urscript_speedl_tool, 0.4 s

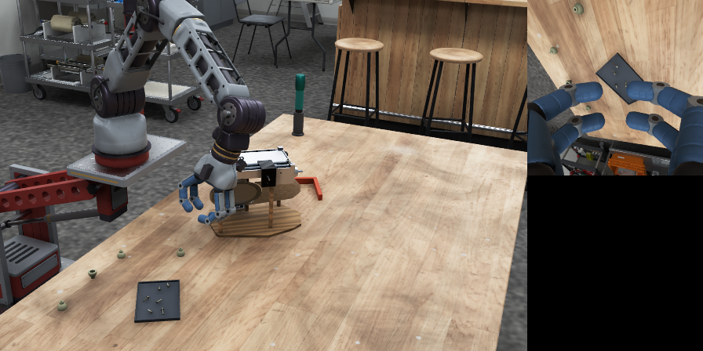R -129 642 1242, -37 93 0, 76 29 -59, 22, tips 18 -19 130, 18 19 131, -18 19 131, -18 -19 130. Base. Camera 825, 1 40 92, 100 -2 0

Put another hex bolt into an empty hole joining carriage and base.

speedl(in_tool([-0.073, 0.038, 0.101, -0.17, 0.30, 1.11]), a=5)
rq_move(211)
set_thumb([0.000, 0.000, 0.000])
set_index([0.000, 0.000, 0.000])
set_middle([0.000, 0.000, 0.000])
set_ring([0.000, 0.000, 0.000])
set_base([0.000, 0.000, 0.000])
